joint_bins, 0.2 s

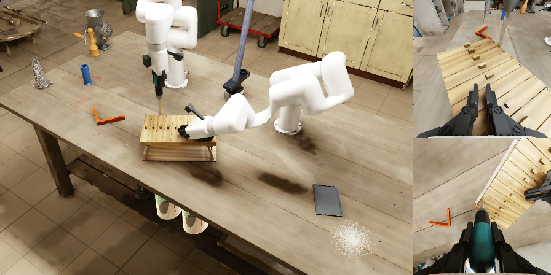R joints 23 -7 8 114 -1 74 -125, 440 -108 295, 2 -3 -100, 41 91 -2, 31. L joints -61 54 81 139 26 15 -104, 486 53 140, 6 -87 -49, -100 -6 0, 12. Camera 1419 793 1126, -63 -42 -65, -56 83 0

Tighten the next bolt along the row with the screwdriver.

128 128 128 128 128 128 128 1 128 128 128 128 128 128 128 35
